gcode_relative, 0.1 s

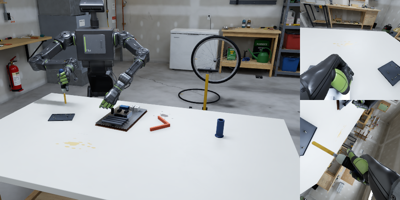R 581 -182 986, 61 -74 -27, 76 65 -7, 0, tips 65 97 77, 22 31 74, 5 28 63, -11 28 59, -27 38 70. L 638 96 857, -17 -61 -77, -98 15 10, 0, tips 21 -44 80, 17 -47 124, 6 -44 74, -10 -40 66, -22 -38 60. Base. Camera 2140 318 1476, -93 5 -36, 5 100 0

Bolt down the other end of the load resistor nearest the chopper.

T1 G91 G1 X0.0 Y-1.2 Z-1.7 A0.0 B0.0 C0.0 S0.5
